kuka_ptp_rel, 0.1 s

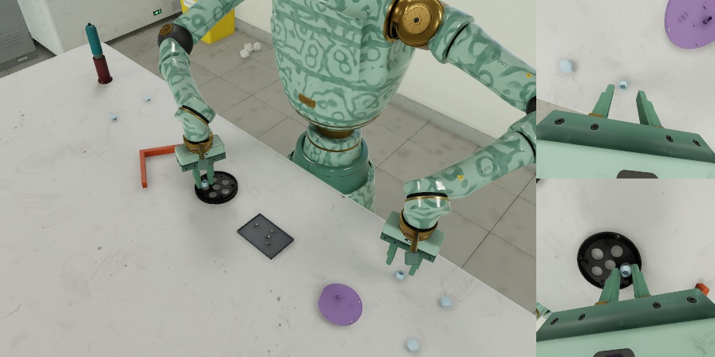R joints 72 14 -81 81 97 -105 28, 500 -42 790, -1 0 -100, 94 -34 -1, 21. L joints 37 83 -51 108 100 -83 60, 379 463 806, 0 -1 -100, 21 -98 1, 40. Torso joints 288. Camera 989 649 1630, -51 -49 -71, -69 72 0

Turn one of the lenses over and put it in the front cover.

R: PTP_REL {A1 -0.26, A2 -0.16, A3 -0.01, A4 -0.46, A5 -0.40, A6 0.35, A7 -0.42}
R: GRIP(18.9)
